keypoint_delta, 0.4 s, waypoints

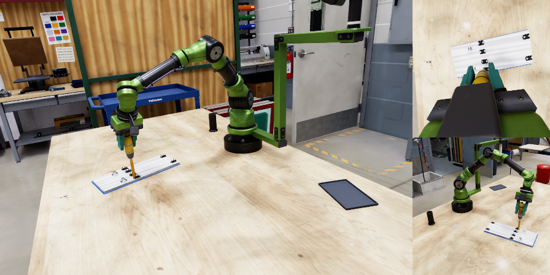R -310 331 937, -26 90 36, 79 -1 61, 34. Camera 473, -3 33 94, 100 8 0

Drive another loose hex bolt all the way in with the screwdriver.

R500501500528501519475502478
